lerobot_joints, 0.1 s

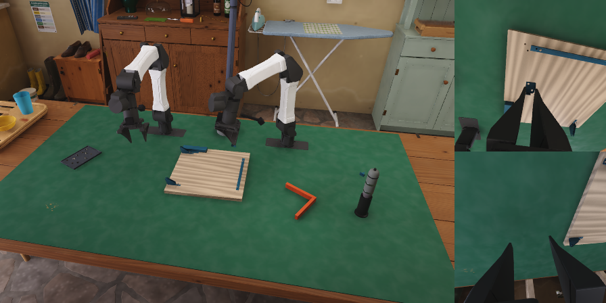R joints -5 -4 106 64 81 -18, 336 -311 130, 26 14 -96, -25 97 7, 58. L joints 54 2 106 63 86 -34, 239 79 103, 5 -17 -98, 100 3 4, 15. Camera 1441 267 916, -80 -15 -58, -18 98 0
{"right_j1.pos": -5.1, "right_j2.pos": -3.7, "right_j3.pos": 105.5, "right_j4.pos": 63.6, "right_j5.pos": 80.9, "right_j6.pos": -17.9, "right_grip.pos": 77, "left_j1.pos": 54.0, "left_j2.pos": 1.7, "left_j3.pos": 106.1, "left_j4.pos": 62.7, "left_j5.pos": 86.5, "left_j6.pos": -34.4, "left_grip.pos": 20}

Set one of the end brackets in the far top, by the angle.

{"right_j1.pos": -5.3, "right_j2.pos": -2.2, "right_j3.pos": 105.7, "right_j4.pos": 61.9, "right_j5.pos": 86.4, "right_j6.pos": -9.0, "right_grip.pos": 77, "left_j1.pos": 54.2, "left_j2.pos": 2.5, "left_j3.pos": 109.3, "left_j4.pos": 65.5, "left_j5.pos": 89.1, "left_j6.pos": -34.5, "left_grip.pos": 14}
